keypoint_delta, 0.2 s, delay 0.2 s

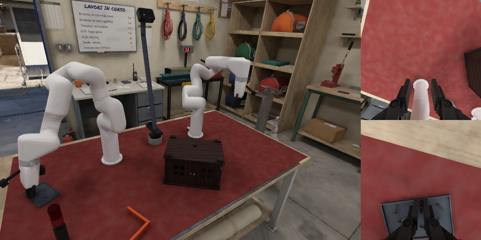R -665 725 679, -11 98 -19, -76 4 65, 10. L 408 432 1243, 0 100 0, -44 0 -90, 40. Camera 762, 2 42 91, 100 -5 0

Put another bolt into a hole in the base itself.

R499506500 L500500500
